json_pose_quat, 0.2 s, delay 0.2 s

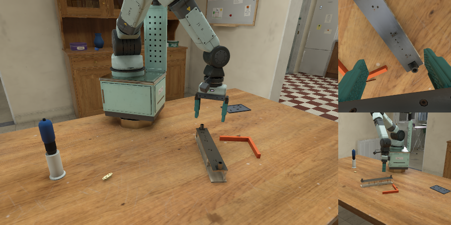R 166 371 144, 3 0 -100, -10 -99 0, 90. Camera 911 387 472, -89 -21 -40, -24 97 2
{"arm": {"position": [0.166, 0.371, 0.144], "rotation": [0.001, -0.999, 0.051, -0.014], "gripper": 0.090}}

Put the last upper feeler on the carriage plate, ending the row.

{"arm": {"position": [0.169, 0.363, 0.132], "rotation": [0.004, -0.998, 0.064, 0.001]}}
